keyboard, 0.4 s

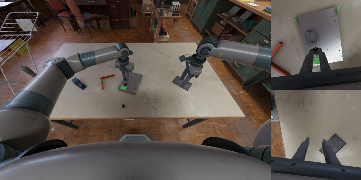R 327 498 395, -1 100 0, 16 0 99, 46. L -79 576 491, -1 100 0, 92 1 -39, 18. Base. Head -1 56. Camera 646, 0 84 55, 100 0 0

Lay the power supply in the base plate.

L> d1 f15 w3 q2 x2
